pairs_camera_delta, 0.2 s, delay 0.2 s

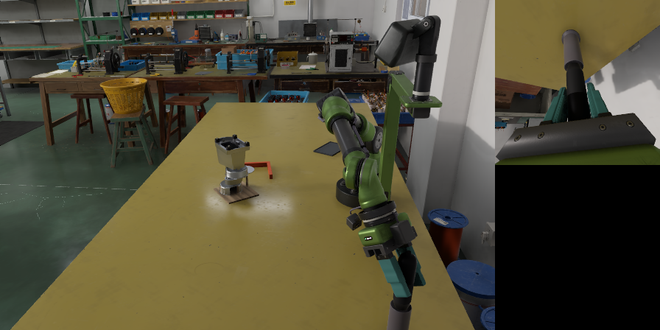R 295 219 722, 37 92 -11, 81 -26 53, 37. Camera 648, -4 -92 -39

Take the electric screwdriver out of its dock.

position x=+0 y=-12 z=-5 rotation rx=-0.1 ry=+0.1 rz=-0.1 grip=-37
